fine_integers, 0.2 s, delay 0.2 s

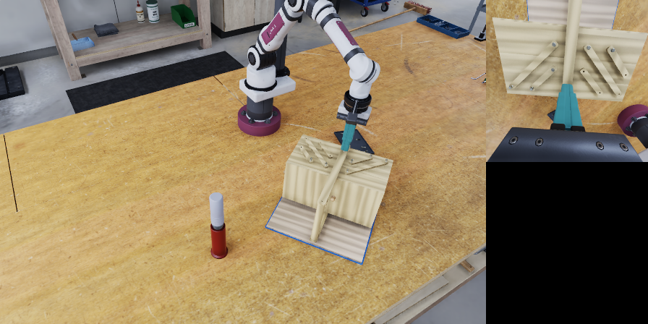R 436 17 189, 0 0 -100, -83 -55 0, 0. Camera 1007 -669 880, -64 38 -67, 50 86 1
43603,1710,18899,27657,-14876,-56,0

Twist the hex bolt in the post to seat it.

43612,1721,18703,29925,-9500,-56,15
